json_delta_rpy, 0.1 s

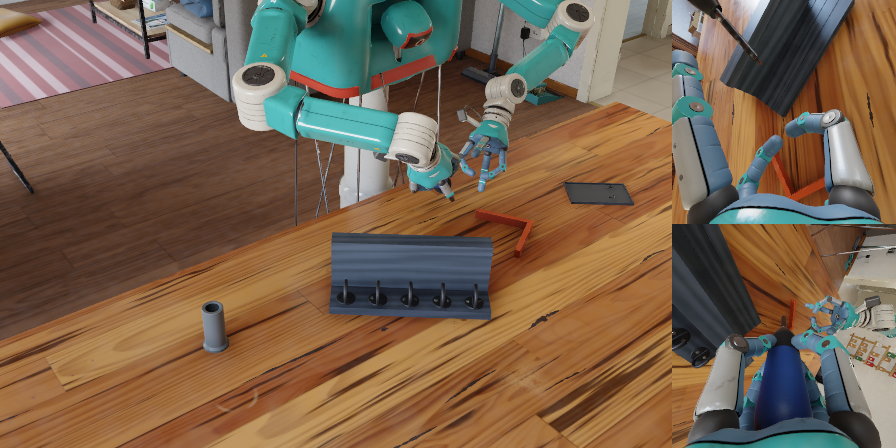R 458 -274 1000, -24 66 -71, 42 73 54, 28, tips 0 -20 123, 20 0 122, 0 21 123, -22 0 122. L 402 -73 905, 26 -72 -64, -92 -38 4, 9, tips 0 12 111, 96 0 108, 0 -11 111, -96 0 109. Base. Camera 1240 -1269 1702, -62 57 -54, 68 73 0

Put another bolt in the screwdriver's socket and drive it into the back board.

{"right": {"position": {"x": 0.0, "y": -14.5, "z": 7.2}, "rotation": {"roll": -3.2, "pitch": -5.8, "yaw": 6.2}, "grip": 0.10}, "left": {"position": {"x": 6.5, "y": 18.9, "z": -5.3}, "rotation": {"roll": 1.6, "pitch": 4.1, "yaw": 3.4}, "grip": 0.04, "thumb": {"thumb_x": 0.0, "thumb_y": -3.1, "thumb_z": -1.5}, "index": {"index_x": -1.0, "index_y": 0.0, "index_z": 1.0}, "middle": {"middle_x": 0.0, "middle_y": 3.8, "middle_z": -2.6}}}
